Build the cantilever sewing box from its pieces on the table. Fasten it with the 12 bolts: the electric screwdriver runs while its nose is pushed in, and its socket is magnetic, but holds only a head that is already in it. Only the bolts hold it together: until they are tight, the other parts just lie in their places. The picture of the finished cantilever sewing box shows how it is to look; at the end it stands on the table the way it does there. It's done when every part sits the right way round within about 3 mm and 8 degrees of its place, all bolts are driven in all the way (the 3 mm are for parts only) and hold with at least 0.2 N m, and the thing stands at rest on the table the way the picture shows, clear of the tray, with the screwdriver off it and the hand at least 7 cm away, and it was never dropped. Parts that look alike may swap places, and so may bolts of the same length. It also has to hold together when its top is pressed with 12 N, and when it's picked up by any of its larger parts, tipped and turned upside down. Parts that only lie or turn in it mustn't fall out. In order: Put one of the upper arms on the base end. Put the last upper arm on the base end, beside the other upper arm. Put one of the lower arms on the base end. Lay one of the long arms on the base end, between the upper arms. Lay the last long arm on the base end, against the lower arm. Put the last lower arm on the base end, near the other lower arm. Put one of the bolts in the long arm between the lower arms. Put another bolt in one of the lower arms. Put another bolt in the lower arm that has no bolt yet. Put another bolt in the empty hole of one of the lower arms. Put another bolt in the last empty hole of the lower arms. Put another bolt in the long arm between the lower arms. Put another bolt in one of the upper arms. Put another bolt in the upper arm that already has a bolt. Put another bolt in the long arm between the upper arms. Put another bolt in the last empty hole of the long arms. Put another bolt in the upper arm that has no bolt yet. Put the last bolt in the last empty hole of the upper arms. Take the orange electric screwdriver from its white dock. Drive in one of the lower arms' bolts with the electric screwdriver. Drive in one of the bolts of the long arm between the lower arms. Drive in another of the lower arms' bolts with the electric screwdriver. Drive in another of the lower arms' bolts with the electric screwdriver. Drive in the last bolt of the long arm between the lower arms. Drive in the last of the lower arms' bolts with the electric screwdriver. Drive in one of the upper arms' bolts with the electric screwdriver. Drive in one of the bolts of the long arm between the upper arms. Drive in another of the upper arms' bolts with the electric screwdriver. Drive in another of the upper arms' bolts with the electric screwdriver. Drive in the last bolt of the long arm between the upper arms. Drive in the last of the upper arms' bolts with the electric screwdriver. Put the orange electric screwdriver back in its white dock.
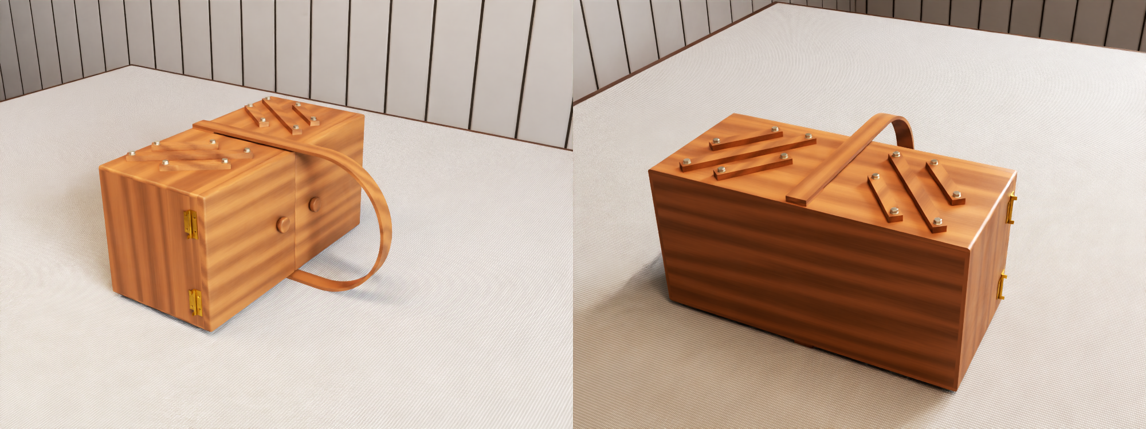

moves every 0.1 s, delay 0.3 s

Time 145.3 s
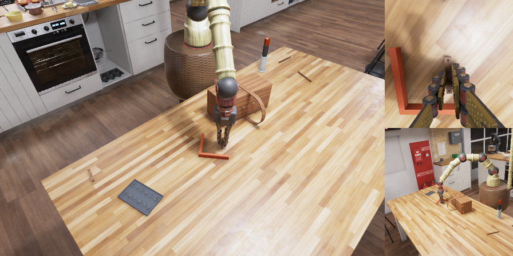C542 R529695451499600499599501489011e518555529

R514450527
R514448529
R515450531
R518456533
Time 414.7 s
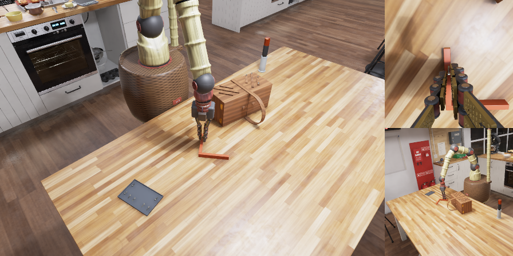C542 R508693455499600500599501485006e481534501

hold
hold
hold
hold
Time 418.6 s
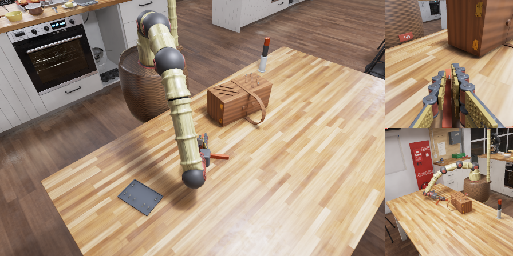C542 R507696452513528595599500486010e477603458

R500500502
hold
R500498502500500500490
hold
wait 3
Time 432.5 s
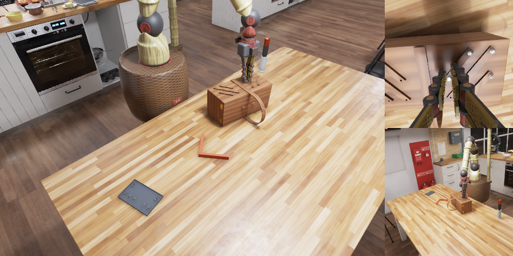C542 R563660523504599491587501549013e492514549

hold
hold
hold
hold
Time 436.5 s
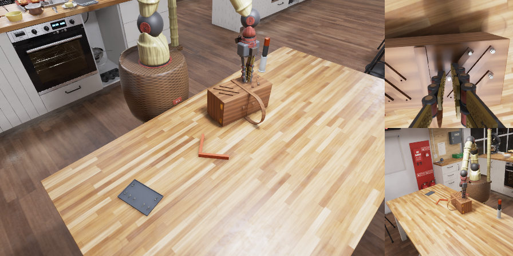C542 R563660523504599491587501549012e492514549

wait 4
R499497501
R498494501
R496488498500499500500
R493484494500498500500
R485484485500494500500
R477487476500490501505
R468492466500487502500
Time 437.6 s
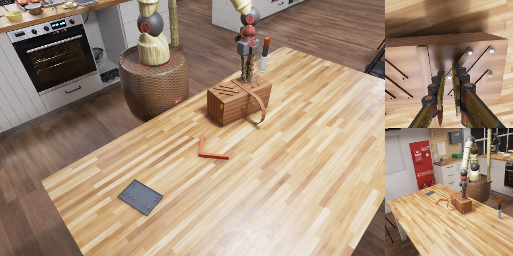C542 R562657523504599491587501550012e491513550

R464495459500484502500
R460498456500482502500
R459498455500481502505
R459500456500482502496
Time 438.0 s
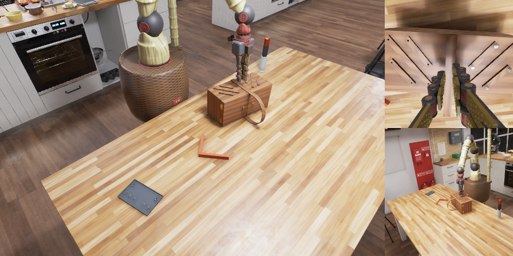C542 R553653512504600492579502562012e484510548

R460502456500482503500
R461505456499482503500
R462508456499481502507
R462510456499482502500
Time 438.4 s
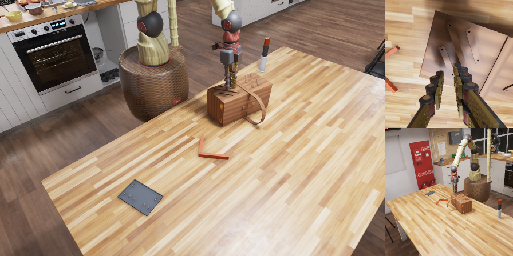C542 R537654494505600495560502580017e477509541

R462511456499482502500
R461513456499482502500
R460515457499482502500
R460514457499482502500
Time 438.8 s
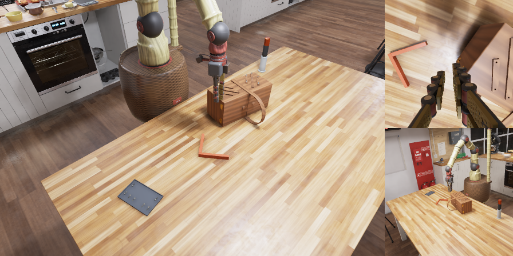C542 R523657476504600496538502593014e474510533

R460514457499482502500
R462514456499482502500
R463515457500482502500
R462515456500482502500
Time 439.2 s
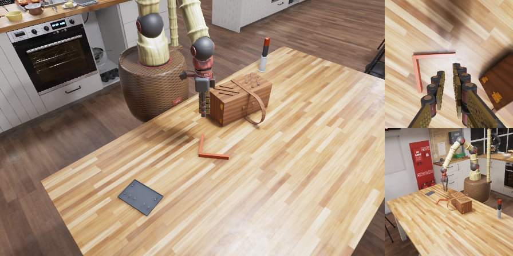C542 R507663459503600498513502599014e471514521

R461515455499482501500
R461515455499482501500
R461514456499482501500
R462513458499482501500
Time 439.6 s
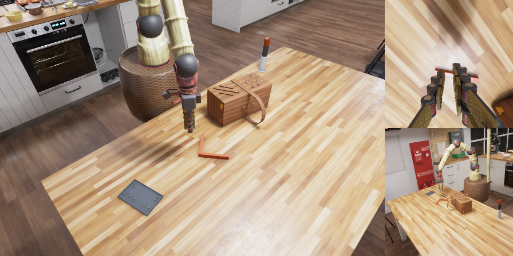C542 R491670438502600499485501599014e466522504

R462513459499482501500
R462513459499482502500
R462512458499482502500
R462512456499482501500
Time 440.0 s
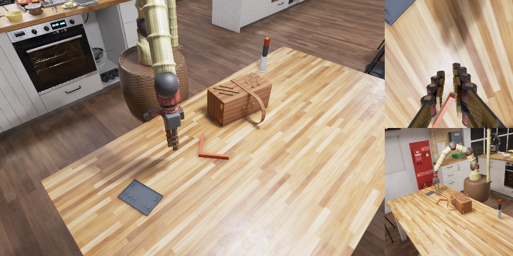C542 R477676423503600500463501593014e461528494

R461513456499482501500
R462515457499482501500
R464516457499483501500
R467517462499484501500
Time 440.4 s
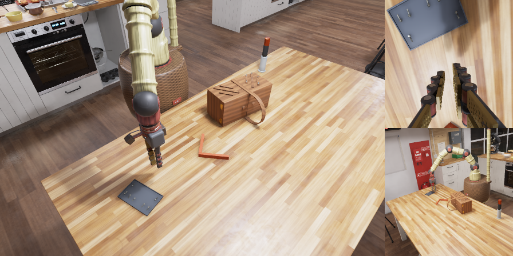C542 R462681405502600501441500581014e454538483

R471517468499486501500
R479516477499490500500
R488515486499494500500
R495513494
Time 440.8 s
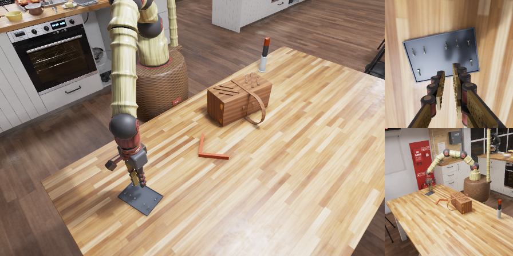C542 R448689389501600502424499565014e447551471

R499509499499498501500
R500504500
R500501501499500500500
hold
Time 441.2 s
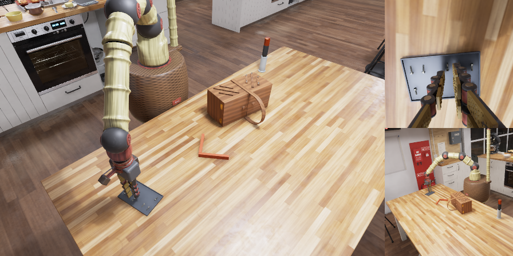C542 R443695383501600502419500558014e444561465

hold
hold
hold
hold
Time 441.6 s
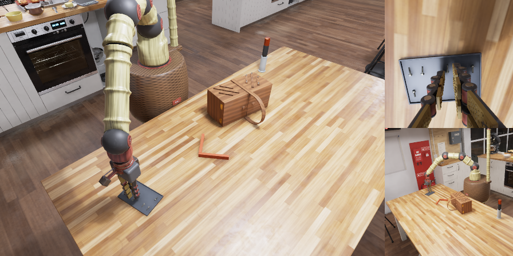C542 R443696383501600501419500558014e443561465

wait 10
R500498501500500500496
hold
hold
R502500501
R503502501499501500500
R502504501
R500503502
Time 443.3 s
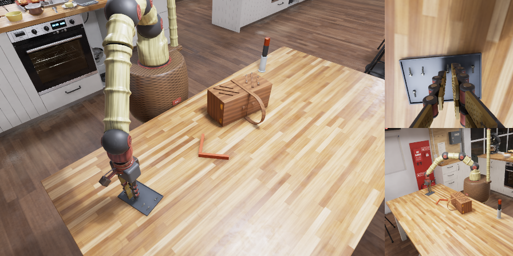C542 R443696383501600501419500558011e444561465

R500502502
R501501502500500500500
R501501502
hold
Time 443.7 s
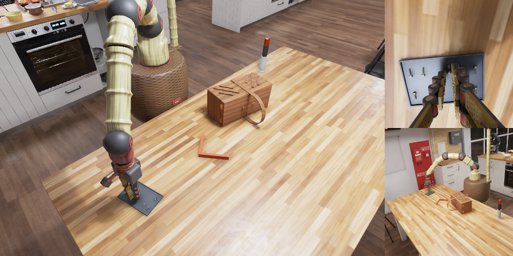C542 R443698383501600501419500559010e444562465

hold
R500500502500500500495
R500500502500500500495
R500500502500500500495
R500498501
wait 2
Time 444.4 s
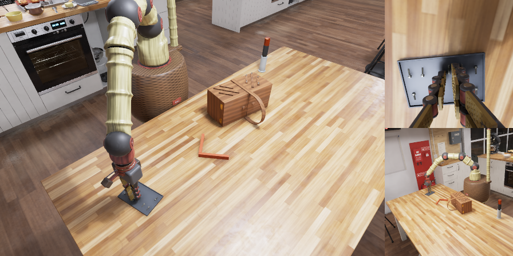C542 R444699383501600501419500559010e444563465

hold
hold
hold
hold
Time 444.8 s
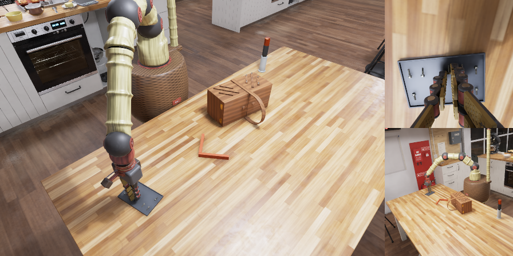C542 R444699383501600501419500559007e444563465

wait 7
R500496502
R500493502
R501489503500502500500
R504484505500505500500
R510483511500511500500
R518484519500520500500
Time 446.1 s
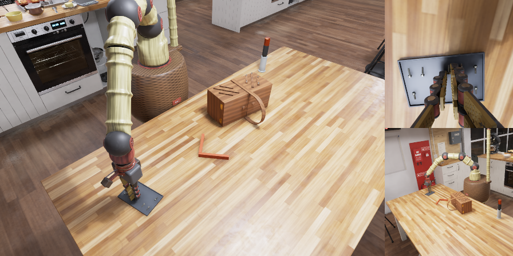C542 R444698383501600501419500559007e444561465

R526488529500529500500
R534492536500537500500
R537495540500541500500
R536498542501542500500
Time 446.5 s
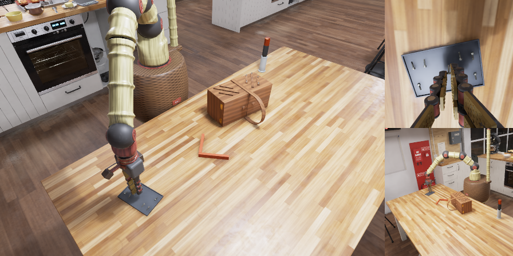C542 R447693387501600501429500571007e446556468

R535498541501543500500
R536498540501543500500
R537497540500543500500
R537495540500543499500
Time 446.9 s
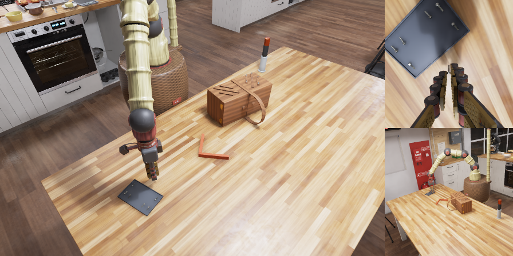C542 R461691402500600500476500597007e454547476

R536495542500543499500
R535495542501543499500
R535496544501543499500
R536496543501543499500
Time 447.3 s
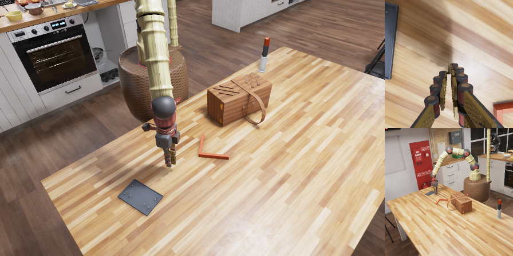C542 R475691418500600499536501593007e462540484

R536497543501543500500
R537496540501543500500
R536498537500540499500
R532501532500535499500
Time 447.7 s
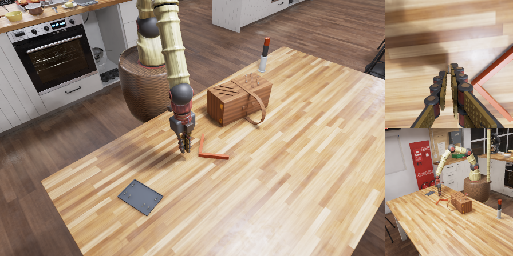C542 R489689435500600499582501557007e470535493

R523505525501527499500
R514508517501519499500
R507510509501511499500
R502509503
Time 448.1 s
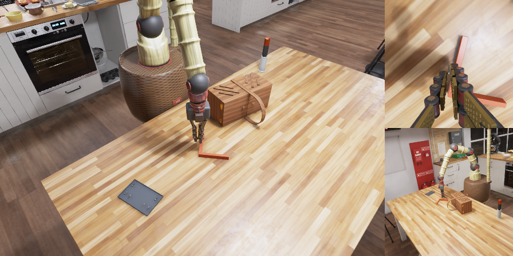C542 R505690451499600499600501500007e480532501

R500506501
R499503501
R500500501
hold
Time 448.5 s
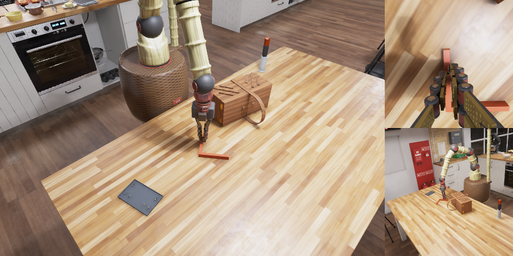C542 R508693455499600500599501486007e482534500

hold
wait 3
R499498501499500500504
hold
R499498501501500500500
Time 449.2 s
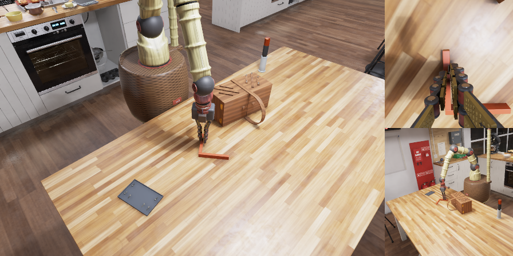C542 R508695455499600500599501486007e482535500

R500498501504500500500
R499498501508501499500
R499498502513501498500
R499498502516501497500
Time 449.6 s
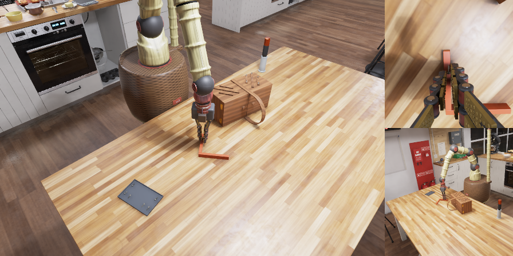C542 R508694455499600501599501486011e482535500

R500498502518500497500
R500498502519500497500
R500498501520500497500
R499498501520500497500
